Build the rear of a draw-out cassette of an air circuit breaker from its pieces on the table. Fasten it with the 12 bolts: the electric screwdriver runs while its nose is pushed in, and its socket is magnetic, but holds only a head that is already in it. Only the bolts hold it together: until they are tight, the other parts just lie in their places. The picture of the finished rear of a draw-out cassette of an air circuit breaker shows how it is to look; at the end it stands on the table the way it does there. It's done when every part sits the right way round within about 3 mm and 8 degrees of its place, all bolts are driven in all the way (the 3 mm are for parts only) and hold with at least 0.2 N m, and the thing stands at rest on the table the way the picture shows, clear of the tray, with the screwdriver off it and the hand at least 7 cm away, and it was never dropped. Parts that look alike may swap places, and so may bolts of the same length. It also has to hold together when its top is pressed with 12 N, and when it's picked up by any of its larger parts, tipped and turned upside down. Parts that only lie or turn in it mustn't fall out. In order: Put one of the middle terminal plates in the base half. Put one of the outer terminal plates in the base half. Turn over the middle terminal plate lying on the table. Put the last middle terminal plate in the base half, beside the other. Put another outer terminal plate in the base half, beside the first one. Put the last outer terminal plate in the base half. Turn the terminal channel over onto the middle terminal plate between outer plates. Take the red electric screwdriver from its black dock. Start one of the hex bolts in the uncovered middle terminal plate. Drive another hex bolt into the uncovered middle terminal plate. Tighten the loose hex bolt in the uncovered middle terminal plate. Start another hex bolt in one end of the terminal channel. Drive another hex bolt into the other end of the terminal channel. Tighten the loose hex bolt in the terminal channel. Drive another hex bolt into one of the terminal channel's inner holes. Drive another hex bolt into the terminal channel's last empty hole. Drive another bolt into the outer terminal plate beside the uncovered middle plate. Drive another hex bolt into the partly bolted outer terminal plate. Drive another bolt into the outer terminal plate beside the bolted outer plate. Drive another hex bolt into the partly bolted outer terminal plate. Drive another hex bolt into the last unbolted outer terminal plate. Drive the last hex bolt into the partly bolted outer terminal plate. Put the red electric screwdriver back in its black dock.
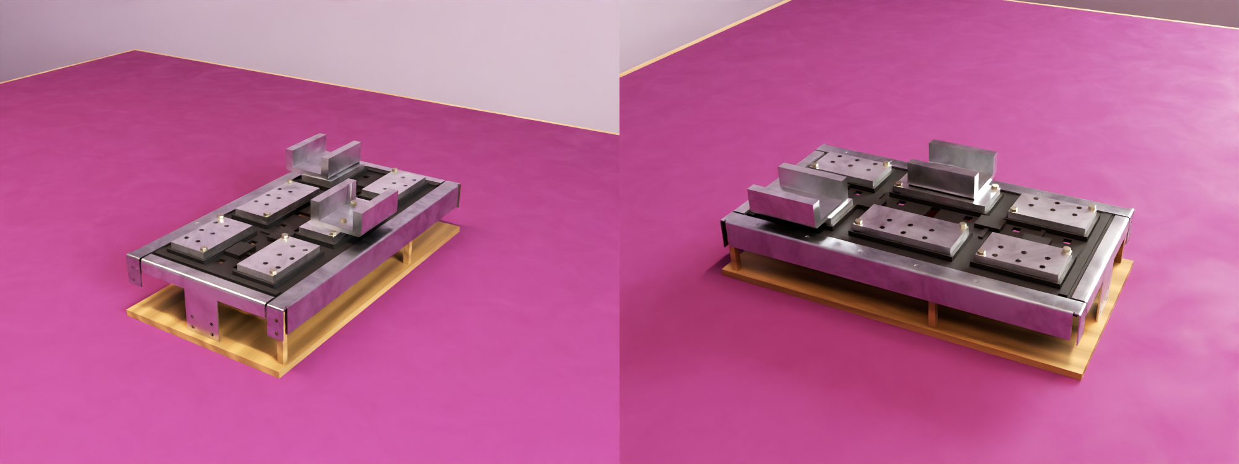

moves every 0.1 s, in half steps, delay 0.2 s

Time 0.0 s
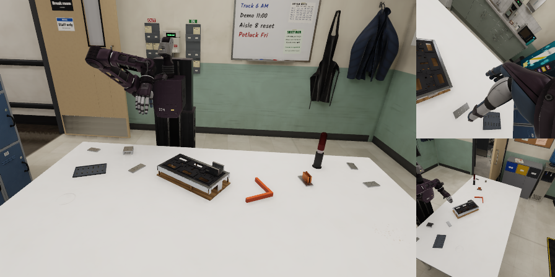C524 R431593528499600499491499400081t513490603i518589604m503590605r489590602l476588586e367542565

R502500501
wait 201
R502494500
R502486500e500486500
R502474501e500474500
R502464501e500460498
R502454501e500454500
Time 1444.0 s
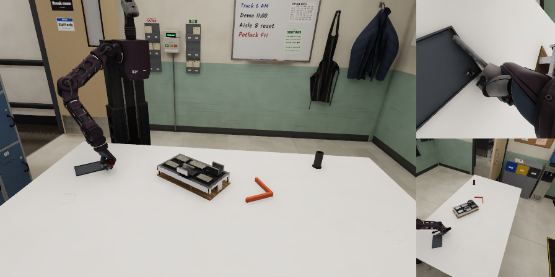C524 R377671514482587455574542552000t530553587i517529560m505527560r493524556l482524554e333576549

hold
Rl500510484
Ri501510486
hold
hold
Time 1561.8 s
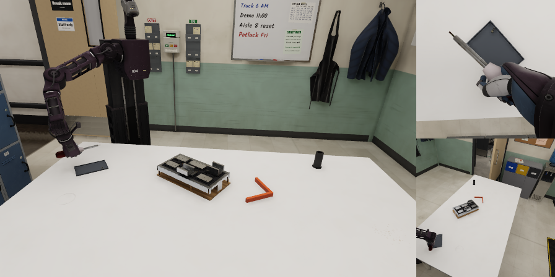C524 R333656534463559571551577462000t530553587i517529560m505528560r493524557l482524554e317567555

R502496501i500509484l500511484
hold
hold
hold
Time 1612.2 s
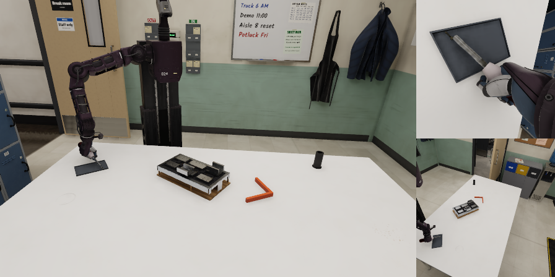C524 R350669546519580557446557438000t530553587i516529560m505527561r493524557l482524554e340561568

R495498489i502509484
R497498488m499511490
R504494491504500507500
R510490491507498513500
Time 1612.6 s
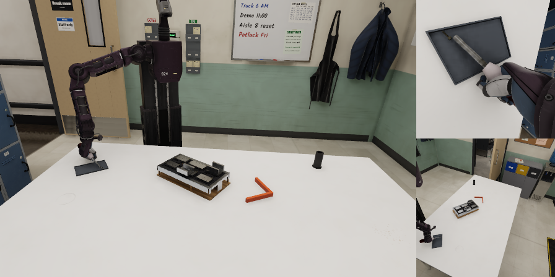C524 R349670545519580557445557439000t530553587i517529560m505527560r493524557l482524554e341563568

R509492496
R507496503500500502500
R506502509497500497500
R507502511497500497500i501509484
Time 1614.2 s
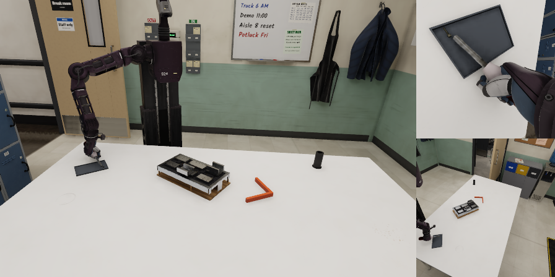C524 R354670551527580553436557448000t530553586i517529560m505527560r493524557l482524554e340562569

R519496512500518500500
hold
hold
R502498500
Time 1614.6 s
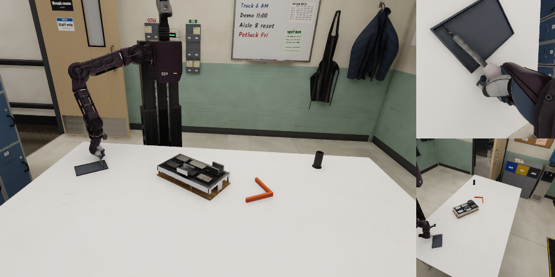C524 R359670554536580549429557459000t530553586i517529560m505527560r493524557l482524554e340562569

hold
hold
hold
hold
Rl500511484
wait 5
Ri500509484
hold
hold
Rr498511488
hold
Ri501509484m500511489l499510484
R501496498
R501498494499494502500
R500498490499490502500r499512489
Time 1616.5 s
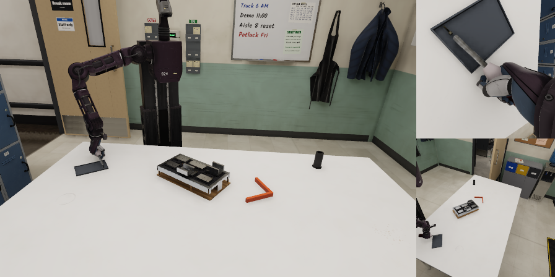C524 R359670554536580549429557459000t530553587i516529560m505527560r492524557l482524554e340562569

R502498491500494500500
R505498495
R505498497501502498500m499511490
R505496497501502498500
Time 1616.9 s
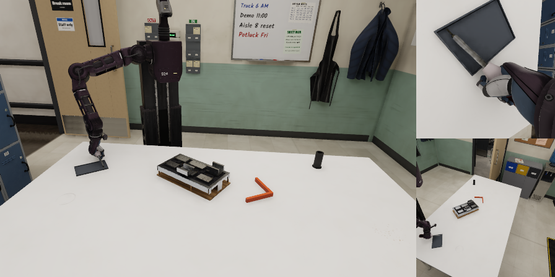C524 R359670552533580550430557456000t530553587i516529560m505527560r493524557l482524554e340562569

R505496497503502495500
R504498499
R500498502501502498500
R501498506501502498500
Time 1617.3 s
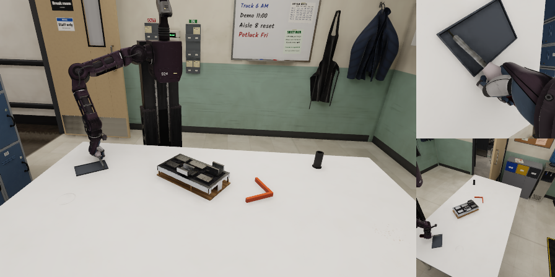C524 R360670551536578551431559458000t530553587i516529560m504527560r493524557l482524554e340563569

R501498506503504493500
R503498503505504488500m500511490
R504496499505506488500
R506496499504504493500
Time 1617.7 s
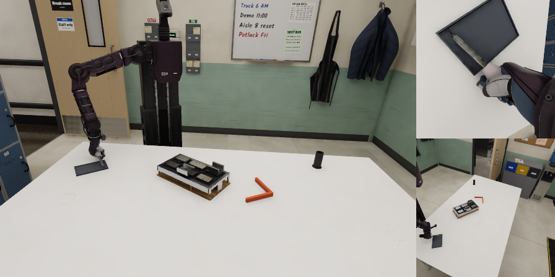C524 R360670552540575552433563460000t530553587i516529560m504527560r493524557l482524554e340563569

R506498499503502495500
R506498499503502495500
R502496501l500511484
R499496502501502498500
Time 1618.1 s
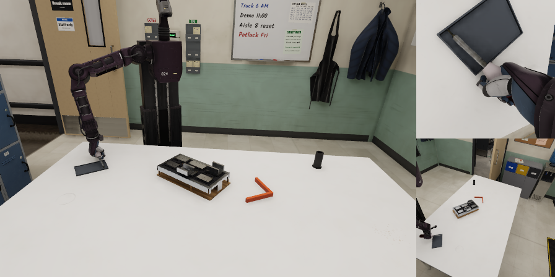C524 R361670552546571553436568464000t530553587i516529560m505527560r493524557l482524554e340563569

R500498502503504493500i502509485
R504498501504506489500
R504498501504504489500
R504498499504502493500
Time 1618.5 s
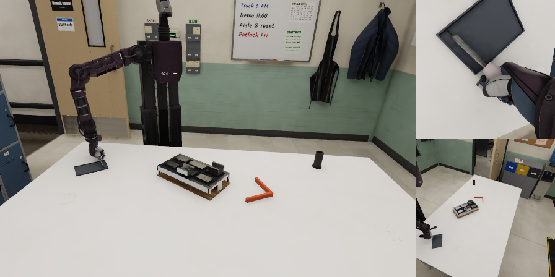C524 R361670552550568554439572467000t530553587i517529560m505527560r493524557l482524554e340563569

R504498499503502493500
R504498499501504494500
R502498501
R501498504500502498500i501509484
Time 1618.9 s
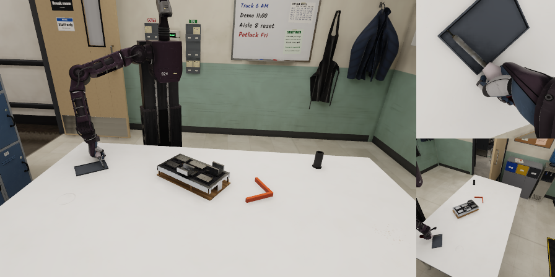C524 R362669552556563554443576470000t530553586i517529560m505527560r493524557l482524554e341565569

R501498504503502493500
R503498503505504488500
R504496501505504488500
R505496497504504493500
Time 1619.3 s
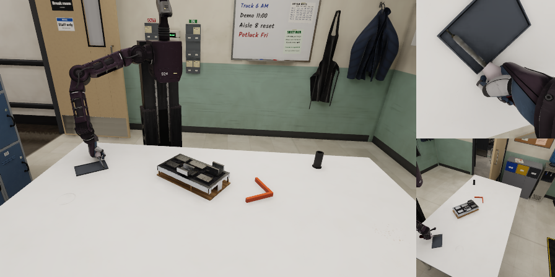C524 R362669553559560554446579472000t530553586i517529560m505527560r493524557l482524554e341565569

R503496497503502495500l499510484
R504498499503502495500
R500498502
R501498504501502498500
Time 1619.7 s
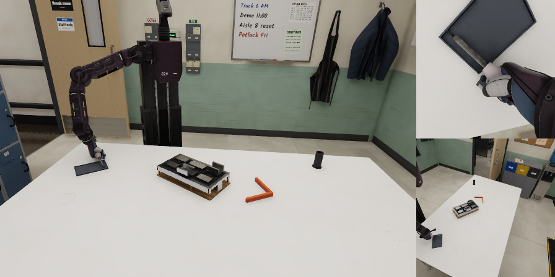C524 R363669552564554554450583476000t530553586i517529560m505527560r493524557l482524554e341567570

R501498504503502493500
R502498501504504489500
R504498499504504489500
R504498499502504491500
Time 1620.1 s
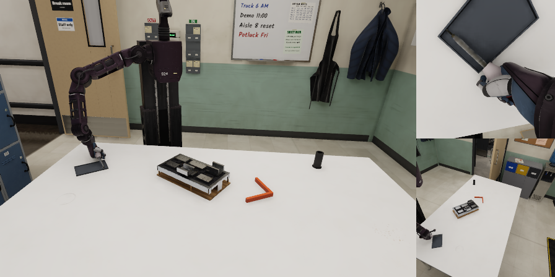C524 R363669553567550554454586478000t530553586i517529560m505527560r493524557l482524554e341568570

R504498499503502493500
R504496499503502495500
R503496497503502495500
R504498499503502495500
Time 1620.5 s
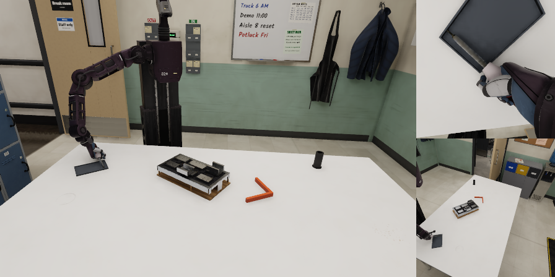C524 R363669553572544554459589481000t530553586i517529560m505527560r493524557l482524554e342570570

hold
hold
Rr499512489
hold
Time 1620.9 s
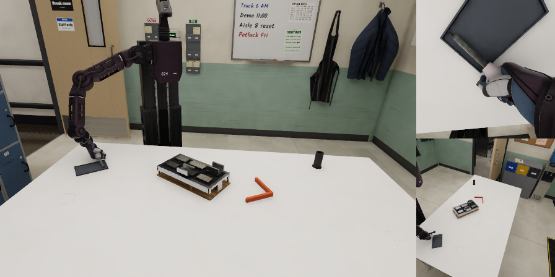C524 R364669552574541554462591483000t530553586i517529560m505527560r493524557l482524554e343572571

Re495528538
hold
hold
hold
hold
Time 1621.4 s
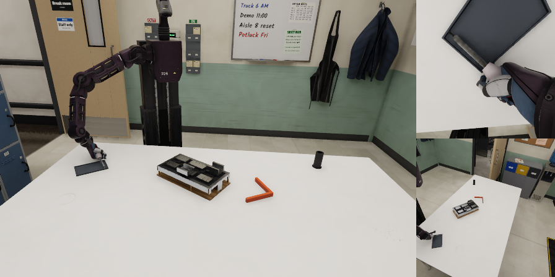C524 R364669552574541554462591483000t530553586i517529560m505527560r493524557l482524554e342575575

hold
hold
hold
Ri500509484l500511484
hold
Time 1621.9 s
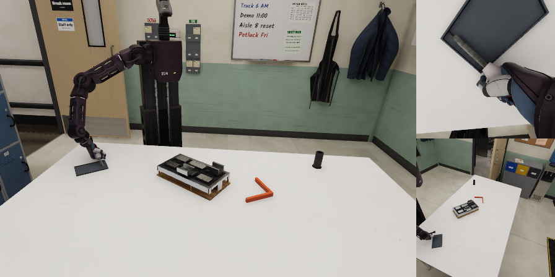C524 R364669552574541554462591483000t530553586i516529560m505527560r493524557l482524554e342575576

hold
Ri501509484r499511488
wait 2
R500498502500500502500
R500498500499500504500
R500498500501498504500
R502496500502500500500
hold
R500498502
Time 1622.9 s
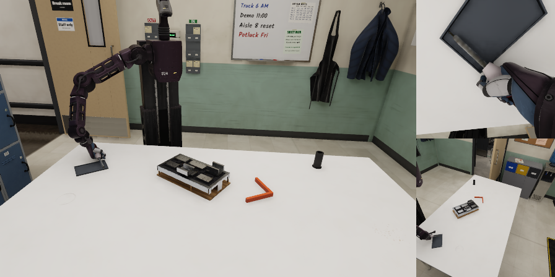C524 R363669552573542554461590483000t530553587i516529560m505527560r493524557l482524554e342575575

R500498502503502497500
R500496502508504492500
R504496501508504490500l499510484
R504498499506502490500
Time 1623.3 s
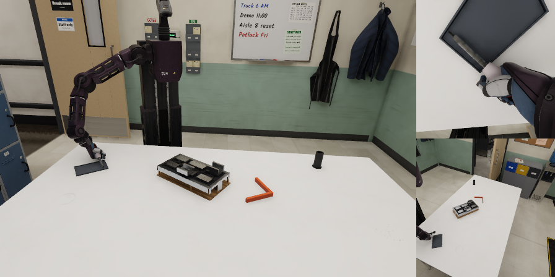C524 R363668553575538554463592485000t530553587i516529560m505527560r493524557l482524554e342575575

R504500499504502491500r498512489
R504498499503502493500
R504496499503502497500
R502496501
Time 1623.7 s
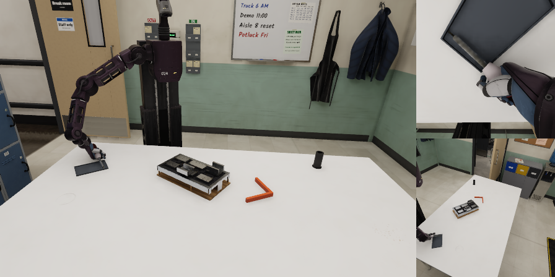C524 R364668552579531554470595489000t530553587i516529560m505527560r493524557l482524554e344579575

R501498504503502497500
R501496504506504492500
R502494501510504489500
R504496499508502492500
